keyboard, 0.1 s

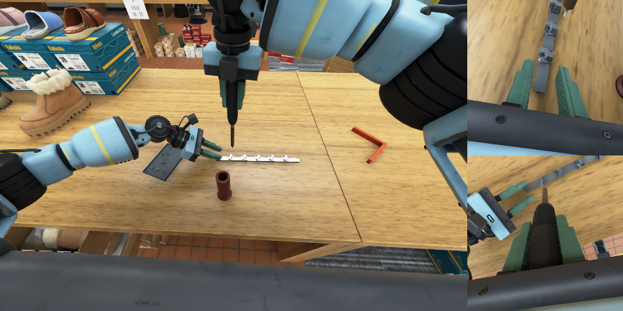R -3 239 348, -1 100 -1, 98 1 -22, 27. L -56 451 354, 83 56 1, 1 1 -100, 28. Base. Camera 1252, 0 80 60, 100 0 0

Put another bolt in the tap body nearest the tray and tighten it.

R> d1 f15 x27 L> f6 w1 k1 e1 j2
